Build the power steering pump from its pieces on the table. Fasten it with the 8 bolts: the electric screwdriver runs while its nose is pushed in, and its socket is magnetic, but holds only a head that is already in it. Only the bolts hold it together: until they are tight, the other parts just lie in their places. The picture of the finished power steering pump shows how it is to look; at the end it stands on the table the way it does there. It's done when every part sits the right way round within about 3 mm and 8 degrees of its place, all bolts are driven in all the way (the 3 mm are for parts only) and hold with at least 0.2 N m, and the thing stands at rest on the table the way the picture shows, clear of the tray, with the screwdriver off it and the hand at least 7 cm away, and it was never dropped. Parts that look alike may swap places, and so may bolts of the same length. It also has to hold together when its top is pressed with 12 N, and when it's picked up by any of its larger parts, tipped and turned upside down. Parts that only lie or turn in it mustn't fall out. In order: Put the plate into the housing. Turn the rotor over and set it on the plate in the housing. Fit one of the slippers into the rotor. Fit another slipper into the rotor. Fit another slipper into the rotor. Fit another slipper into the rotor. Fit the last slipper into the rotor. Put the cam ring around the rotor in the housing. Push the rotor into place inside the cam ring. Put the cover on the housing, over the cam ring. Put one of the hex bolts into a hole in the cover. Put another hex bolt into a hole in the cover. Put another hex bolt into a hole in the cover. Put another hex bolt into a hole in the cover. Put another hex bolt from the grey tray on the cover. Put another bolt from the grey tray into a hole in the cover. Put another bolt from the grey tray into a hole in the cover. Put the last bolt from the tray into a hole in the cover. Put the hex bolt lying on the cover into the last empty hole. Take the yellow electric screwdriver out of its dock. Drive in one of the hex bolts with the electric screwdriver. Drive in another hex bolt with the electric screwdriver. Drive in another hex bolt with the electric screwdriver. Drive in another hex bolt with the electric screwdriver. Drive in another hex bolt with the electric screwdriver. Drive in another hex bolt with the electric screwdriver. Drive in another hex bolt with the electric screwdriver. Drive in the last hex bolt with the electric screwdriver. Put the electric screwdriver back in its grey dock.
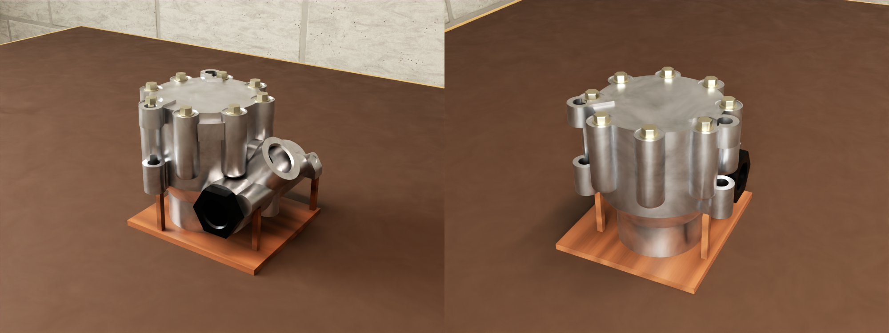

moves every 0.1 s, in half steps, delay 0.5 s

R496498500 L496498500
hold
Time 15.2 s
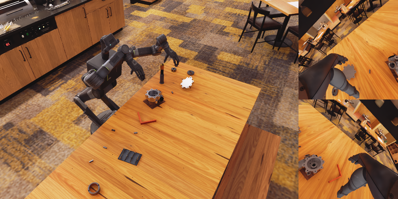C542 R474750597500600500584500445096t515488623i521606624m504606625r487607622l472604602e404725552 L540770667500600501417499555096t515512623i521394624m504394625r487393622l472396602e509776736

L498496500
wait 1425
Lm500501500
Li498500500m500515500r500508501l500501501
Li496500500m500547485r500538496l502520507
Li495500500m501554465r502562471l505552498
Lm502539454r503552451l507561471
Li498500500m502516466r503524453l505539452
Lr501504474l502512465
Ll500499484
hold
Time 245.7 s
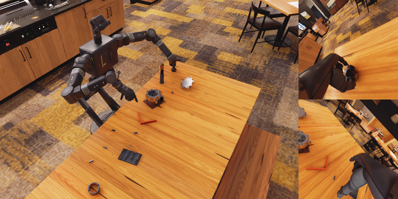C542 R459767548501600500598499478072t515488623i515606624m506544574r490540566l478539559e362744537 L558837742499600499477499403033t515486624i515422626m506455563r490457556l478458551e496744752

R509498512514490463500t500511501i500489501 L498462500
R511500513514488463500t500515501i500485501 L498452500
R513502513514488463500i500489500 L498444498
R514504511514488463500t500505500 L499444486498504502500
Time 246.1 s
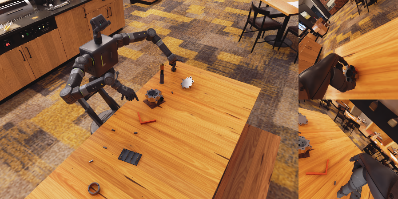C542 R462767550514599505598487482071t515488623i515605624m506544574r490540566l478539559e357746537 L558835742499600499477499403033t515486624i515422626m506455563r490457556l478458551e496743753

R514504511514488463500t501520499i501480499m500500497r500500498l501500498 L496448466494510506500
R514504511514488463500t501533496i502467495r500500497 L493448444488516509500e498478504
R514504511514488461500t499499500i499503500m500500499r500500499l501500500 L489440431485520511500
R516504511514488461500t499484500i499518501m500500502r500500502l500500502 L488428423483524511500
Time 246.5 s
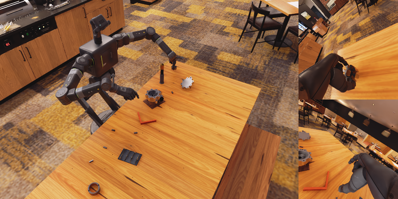C542 R465767553537592516593465488048t515503625i515589625m506544574r490540566l478539559e349749539 L558827742499600499477499403033t515486624i515422626m506455563r490457556l478458551e494741756

R516502511514488463500 L486424421481526513500
R517504513514488463500t500492500m500500502 L488422417479526513500
R515504513514488463500 L488426417479524513500
R515504513514488461500 L486430417479526513500e509476482
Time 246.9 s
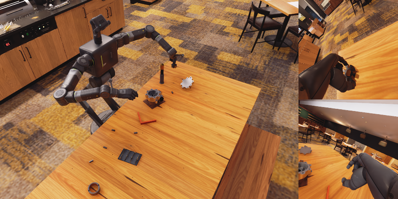C542 R469767556557578528582443491015t516526623i516567624m506544572r490540564l479539558e345753540 L557817732494600493468491406033t515486624i515422626m506455563r490457556l478458551e493737757

R516504511514488463500 L484434417479526513500
R518512511514488463500 L482446413477528513500
R517524513512488463500e566606587 L478462409475528513500
R519548513512488463500 L474480407473530511500
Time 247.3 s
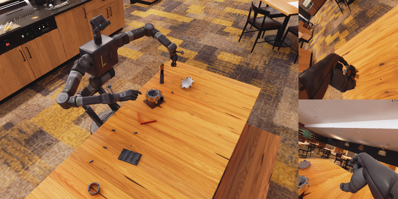C542 R473767558571558539566426490044t515506624i515587625m506543574r490540566l479539560e347770545 L554803716483597482454476414033t515486624i515422626m506455563r490457556l478458551e493733757

R519568513514488463500 L470490405472530509500
R519592515514488463500e589572604 L466498402472530509500
R519602515514490463500 L468498402472528509500
R529590523509490470500e595524572 L466498402472528509500
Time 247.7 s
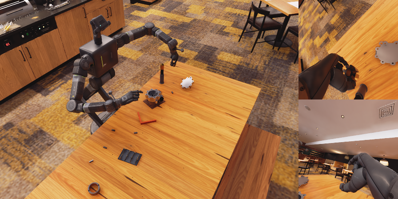C542 R477769561580535550546412487044t515506625i515587625m506544574r490540566l479539560e358794559 L550793699471591472442460429033t515486624i515422626m506455563r490457556l478458551e496729753

R543562532507492480500 L466496402472528509500
R548528536502496490500 L464496402470530509500
R542510534 L464496404470530509500
R525498523 L462496406470528509500
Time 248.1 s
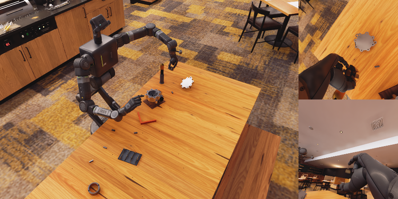C542 R481784564581509558524405482044t515506625i515587625m506544574r490540566l479539560e374808579 L544792679459583463433445451033t515486624i515422626m506455563r490457556l478458551e498730748

L462498404470526509500
R500498500500500500500 L458500404468524507500e514520461
L458502406466522504500
L456500410464520502500t502486498
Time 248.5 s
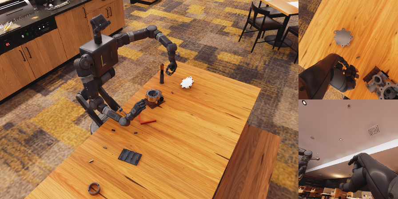C542 R490792570580499560515403479044t515506625i515587625m506544574r490540566l479539560e387809587 L537792660446572457429433477033t515486624i515422626m506455563r490457556l478458551e501733742

L458500412462518502500
L458498416462516502500
L458500416462516502500e504538466
R496498500 L456500416462516502500
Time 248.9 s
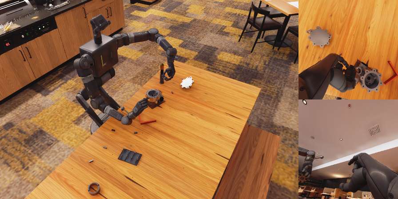C542 R491792572580500560515403479044t515506625i515587625m506544574r490540566l479539560e389809587 L529792641435560454431428504033t515486624i515422626m506455563r490457556l478458551e504737734

L456500416462516502500
L454502414460516502500
L456498412460516502500t501486498
L460498414460512502500e491560446
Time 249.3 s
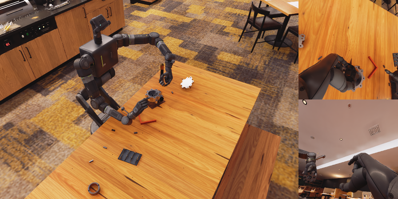C542 R491792572580500560516403479044t515506625i515587625m506544574r490540566l479539560e389809587 L521792624428546449434431530033t516486624i515421626m506455563r490457556l478458551e505744728

L464500418460506502500
L466502422458502502500
L467502424458498502500
L471502433460498502500
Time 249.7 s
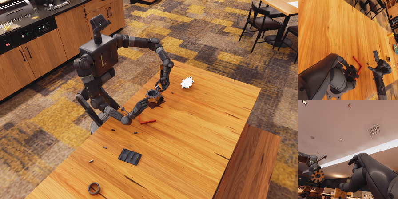C542 R491792572580500560515403479044t515506625i515587625m506544574r490540566l479539560e389808587 L512792607421531447440441555033t516486624i515421626m506455563r490457556l478458551e505755719

L475504441466498502500
L478502451472498503500
L482500459476496503500
L489498475
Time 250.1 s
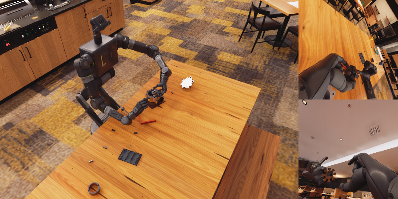C542 R491792571580500560515403479044t515506625i515587625m506544574r490540566l479539560e388809587 L506791591419515443443458571033t515486624i515422626m506455563r490457556l478458551e501768708

L494498490494498500500
L498496500498500500500
hold
hold
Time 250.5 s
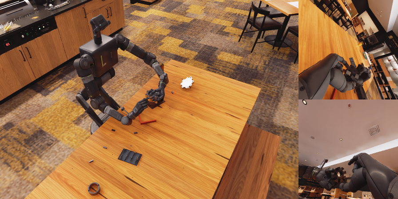C542 R491792571580500560515403479044t515506625i515587625m506544574r490540566l479539560e388809587 L502792580420502441442472577033t515486624i515422626m506455563r490457556l478458551e493780699

hold
hold
hold
Lt503486498
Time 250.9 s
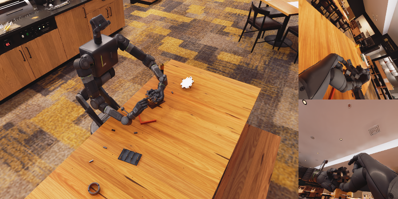C542 R491792571580500560515403479044t515506625i515587625m506544574r490540566l479539560e388809587 L501792579420500440442474577033t515486624i515422626m506455563r490457556l478458551e492782697

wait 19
R506498508502502494500
R515500515504504490500
R521500519507504488500
R521500517504504490500
R517498515502502494500
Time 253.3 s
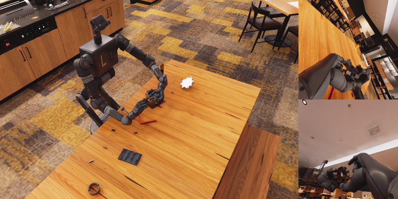C542 R491792571580500560515403479044t515506625i515587625m506544574r490540566l479539560e388809587 L501792579420500440442474577033t515486624i515422626m506455563r490457556l478458551e492781697

R513496513
R508496508
hold
hold
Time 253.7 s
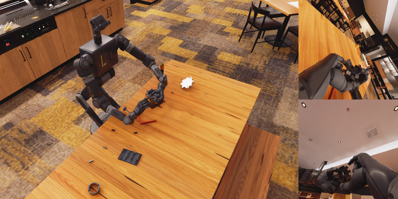C542 R495793574581492558508403475044t515506625i515587625m506544574r490540566l479539560e394808591 L501792579420500440442474577033t515486624i515422626m506455563r490457556l478458551e492781697

Rt500501500i500497500 Lt501486499
Rt500504500i500495500
Ri500495500
Rt500503500i500495500 Lt503485498
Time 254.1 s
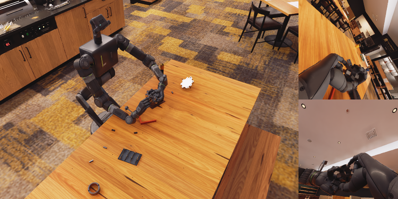C542 R497792576581491558507403475044t515506625i515587625m506544574r490540566l479539560e396808592 L501792579420500440442474577033t515486624i515422626m506455563r490457556l478458551e492781697

Rt500503500i500495500
Rt500503500i500495500
Rt500503500i500501500
Rt500504500i500501500
hold
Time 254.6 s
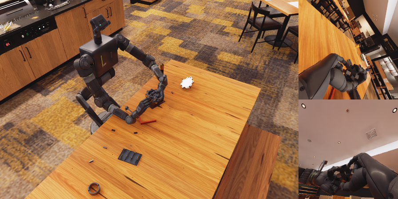C542 R497792576581491558507403475038t515509625i515582625m506544574r490540566l479539560e396808592 L501792579420500440442474577033t514486624i515422626m506455563r490457556l478458551e492781697

Rt500500499i500499500
Rt500504500i500493500m500500499r500500499l500500499
Rt501510499i501487499m500500497r500500497l500500497
Rt501514498i501485498l501500497
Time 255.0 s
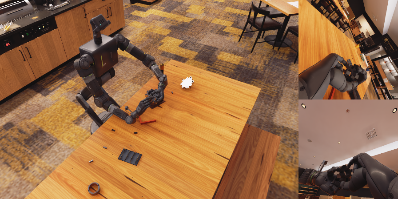C542 R497792576581491558507403475035t515512625i515581625m506544574r490540566l479539560e395808592 L501792579420500440442474577033t515486624i515422626m506455563r490457556l478458551e492782697

Rm500500497r500500497
Rt501515498i502484498m500500497r500500497l501501498
Rm500500497r500500497l500500498
Rm500500497r500500497l500500498
Rm500500497r500500497l500500498
Rm500500497l500501498
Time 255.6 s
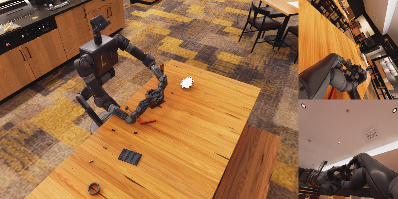C542 R497792576581491558507403475032t515515624i515579625m506544571r490540563l479539557e395808592 L501792579420500440442474577033t515486624i515422626m506455563r490457556l478458551e492782697

Rm500500497r500501498l500501498
Rm500500497l500501498
Rm500501498r499501498
Rl500501499
Rm500501499r500501499
Rr500502499
hold
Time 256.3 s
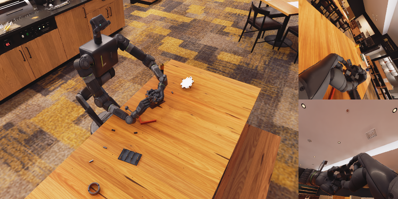C542 R497792576581491558507403475032t515515624i516579625m506544565r491541558l479541552e396808592 L501792579420500440442474577033t515486624i515422626m506455563r490457556l478458551e492782697

hold
hold
hold
Li501516497
Lt503485498
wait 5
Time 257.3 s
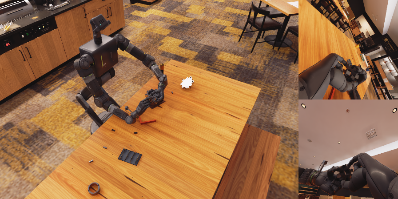C542 R497792576581491558508403475032t515514624i515579626m506545563r490543556l478542551e395808592 L501792579420500440442474577033t515486624i514422625m506455563r490457556l478458551e492782697

hold
hold
hold
hold
hold
hold
hold
hold
hold
hold
hold
hold
hold
Lt502485498
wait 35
L498498502t501489499i502511499
Lt500497500i500503500e504494500
Lt500501500i500499500
Li500499500
Lt501502500i500499500
Lt501503500i500498500
Lt500506500i500494500m500501502r500501502l500501501
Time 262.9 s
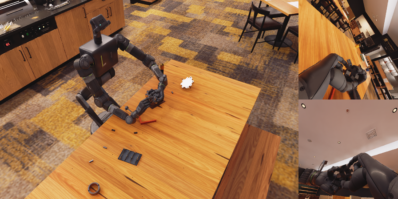C542 R497792576581491558508403475033t515514624i516579626m506545563r490543556l478542551e395808592 L501792579420500440442474577034t514487624i514421625m506455563r490457556l478458551e492781698

Lt501505500i501493500m500501506r500501504l500502503
Ll501502506
Li501498500m500500506r500501506l500501504
Lm500500506l500500503
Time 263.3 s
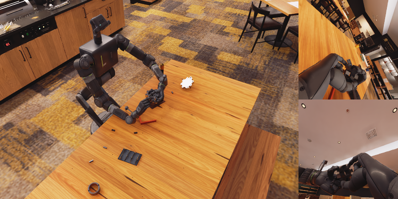C542 R497793576581491558508403475033t515513624i516578626m506545563r490543556l478542551e395808592 L501792579420500440442474577037t514489624i514419625m506455563r490457556l478458551e493781698

Lr500501505l500500502
Lr500500502
L502496504m500500501r500500502
R496496500 L508496508l500501501
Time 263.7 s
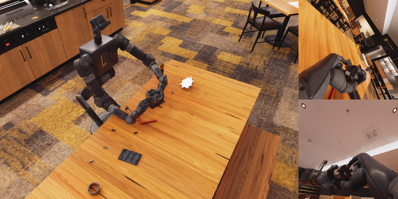C542 R497793576581491558508403475033t515513624i516578626m506545563r490543556l478542551e395808592 L501792579420500440442474577045t515494624i515412625m506456569r490459561l478460556e493781698

R492496498 L519496517
R482498491 L527498523
R471498483e477506487 L541498532l501500501
R463498478 L544492536
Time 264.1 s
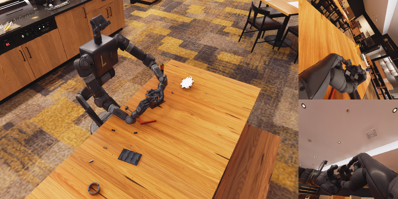C542 R497793576581491558508403475033t515513624i516578626m506545563r490543556l478542551e395808592 L501792579420500440442474577045t515494624i515412625m506456574r490459565l478460558e493781698

R472498493496500508500 L533470528
R489496516491502518500t502516498 L511444513
R501496532485502525500 L498420504
R502496538483504529500 L498408506500500496500e527450519
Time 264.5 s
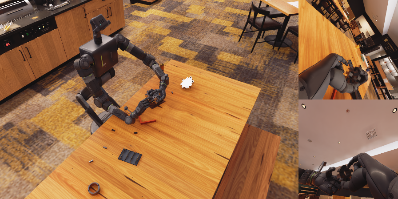C542 R494793574581491558508403475033t515513624i516578626m506545563r490543556l478542551e393809591 L507792583420500440442474577045t515494624i515412625m506456574r490460566l478461559e493780699

R504496540480504533500 L505406524502502490500
R504496542480504533500 L510412545507504480500
R504496542480504533500t501516498e454490456 L515440569509504472500
R506496544480504533500 L516466581512506465500
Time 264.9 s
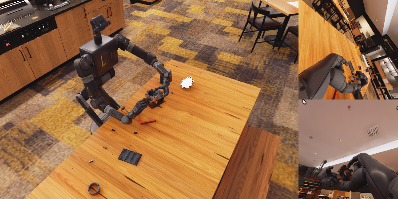C542 R491793575582503557517403480033t515513624i516578626m506545563r490543556l478542551e385811590 L511783586420500440442474577045t515494624i515412625m506456574r490460566l479461560e496776702

R506496542480504535500 L518486591512506463500
R508494542480502533500 L518488591512508463500
R508498542480502533500 L518492591514508463500e501460572
R508500542480504533500 L516490587514508463500
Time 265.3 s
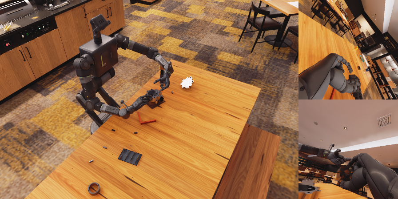C542 R493794583580529553538408492033t515513624i516578626m506545563r490543556l478542551e376811585 L513768594420511442441478577045t515494624i515412625m506456574r490460566l479461560e502764711

R504500534483504529500e513408402 L514492581512506466500
R501496530485502525500 L513494571509506470500
R502498534487502525500 L511494569509506470500
R506498538485504529500 L513494575511506468500
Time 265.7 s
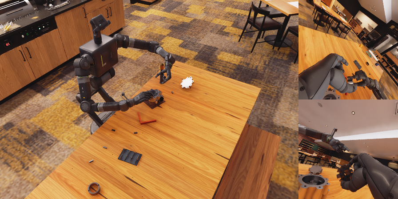C542 R494795591571553546559419503033t515513624i516578626m506545563r490543556l478542551e371802569 L517767612423536447439487578045t515494624i515412625m506456574r490460566l479461560e503757726

R510498541482506533500 L514494585514506465500
R510496541478506533500i500486497 L516492591516504465500
R510498541478504533500 L516492589518504465500
R508498540480504533500 L516492589520502465500e473466559
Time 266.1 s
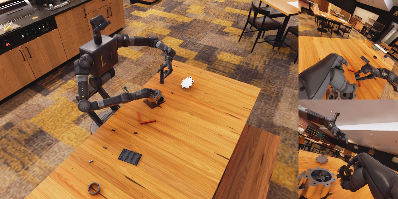C542 R495797598560570538573432511033t515513624i516578626m506545563r490543556l478542551e374789556 L520767626432556453440494580045t515494624i515412625m506456574r490460566l479461560e502752737

R508498540480504535500 L514494591522502465500
R508500540480504535500i502486498 L514492591522502465500
R508500540480504533500 L512494589522500467500
R508500542480504533500 L512492589524500467500
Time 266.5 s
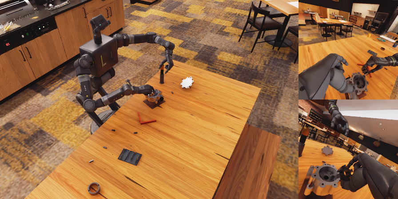C542 R497798606543586526586452516033t515513624i514578625m506545563r490543556l478542551e385792561 L524767644446575461442500581045t515494624i515412625m506456574r490460566l479461560e498747749

R508500542481502531500 L512494591524500467500
R508506538483502529500e575458525 L514494593526498467500
R505514528485502523500t500516498 L514494589523496471500
R501526516491502514500 L512494581523496473500
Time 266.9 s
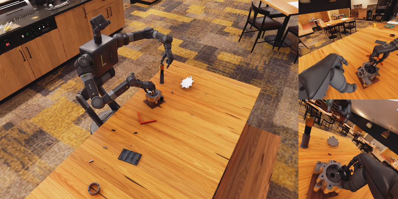C542 R498799614522597513595476518033t515513624i514578625m506545563r490543556l478542551e401787565 L528767662466590473442502582045t515494624i515412625m506456574r490460566l479461560e491741760

R498528506 L511496571521498477500
R498518500 L505498554517498483500
L502498538511498488500
R498496500 L499498520506500492500
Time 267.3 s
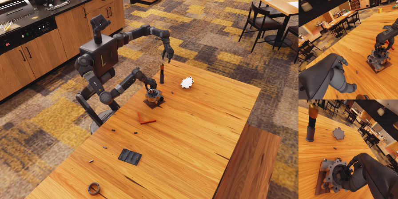C542 R499802621502600501598497518033t515513624i515578625m506545563r490543556l478542551e415780570 L532767681486598488441501581045t515494624i515412625m506456574r490460566l479461560e483738770

Ri502486498
hold
hold
hold
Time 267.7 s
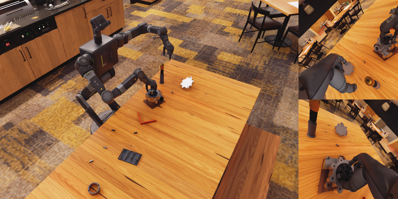C542 R499806621500600500598500518033t515513624i515578625m506545563r490543556l478542551e415781572 L534767693499600499440500580045t515494624i515412625m506456574r490460566l479461560e478737775

hold
hold
hold
hold
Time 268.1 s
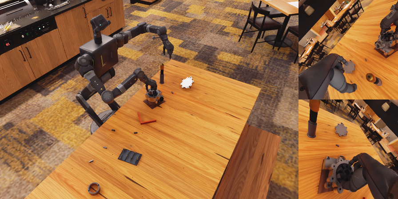C542 R499806621500600500598500518033t515513624i515578625m506545563r490543556l478542551e415781572 L535767694501600501440500580045t515494624i515412625m506456574r490460566l479461560e477737775

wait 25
Rt501516498
hold
hold
hold
hold
hold
hold
hold
hold
hold
hold
hold
hold
hold
hold
hold
hold
hold
hold
Rt502516498
hold
hold
hold
Rt500516498
hold
hold
hold
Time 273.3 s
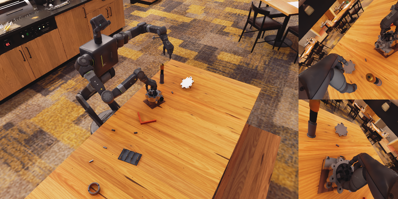C542 R499806621500600500598500518033t516513624i515578625m506545563r490543556l478542551e415782572 L535767694501600501440500580045t515494624i515412625m506456574r490460566l479461560e477737775

hold
hold
hold
hold
hold
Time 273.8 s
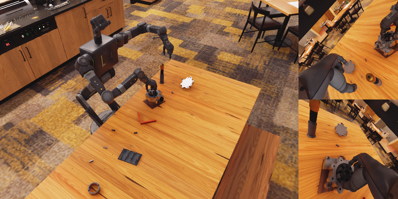C542 R499806621500600500598500518033t515513624i515578625m506545563r490543556l478542551e415782572 L535767694501600501440500580045t515494624i515412625m506456574r490460566l479461560e477737775

hold
hold
hold
Rt501516498
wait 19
R498498498502500500500
R500500496508500502500
R502502494512500505500
R500502494
R498504496504500502500
R496504500
R498504500
R498500498
R498498494
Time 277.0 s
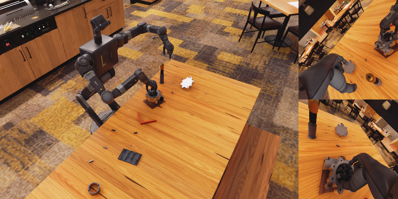C542 R500807621498600505598501518033t515513624i515578625m506545563r490543556l478542551e414782572 L535767694501600501440500580045t515494624i515412625m506456574r490460566l479461560e477737775

R500496494
R502496498
R504496500500504500500
R504496502500510500500
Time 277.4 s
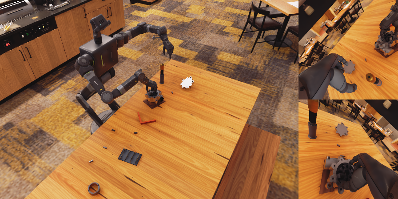C542 R500808621498600506598501518033t515513624i515578625m506545563r490543556l478542551e414783572 L535767694501600501440500580045t515494624i515412625m506456574r490460566l479461560e477737775

R502496502500516498500
R502496502500520498500t501516498i501485498
R502496502500522500500t500515498
R502496500500522500500
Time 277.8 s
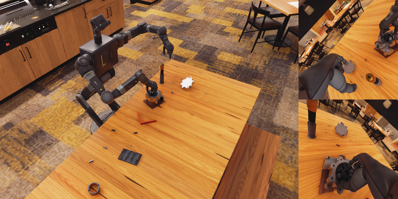C542 R501808620498600506599501517033t515513624i515578625m506545563r490543556l478542551e414782572 L535767694501600501440500580045t515494624i515412625m506456574r490460566l479461560e477737775

R500496498500520500500t501515498
R500496498500516500500
hold
Ri502485497
